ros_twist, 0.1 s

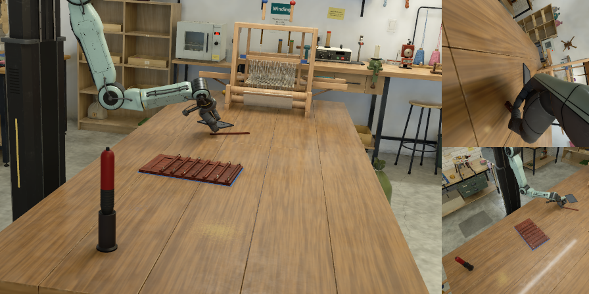R 541 323 17, 47 27 -84, -50 86 0, 0, tips 22 46 128, 25 66 130, 8 52 82, -14 50 73. Base. Camera 1140 -1741 566, -26 93 -28, 96 29 7

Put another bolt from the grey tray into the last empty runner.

twist: {linear: {x: 0.000, y: 0.000, z: 0.000}, angular: {x: 0.00, y: 0.00, z: 0.00}}
gripper: {position: 0.000}
thumb: {thumb_x: 0.000, thumb_y: 0.000, thumb_z: 0.000}
index: {index_x: 0.000, index_y: 0.000, index_z: 0.000}
middle: {middle_x: 0.000, middle_y: 0.000, middle_z: 0.000}
ring: {ring_x: 0.000, ring_y: 0.000, ring_z: 0.000}
cmd_vel: {linear: {x: 0.000, y: 0.000}, angular: {z: 0.00}}
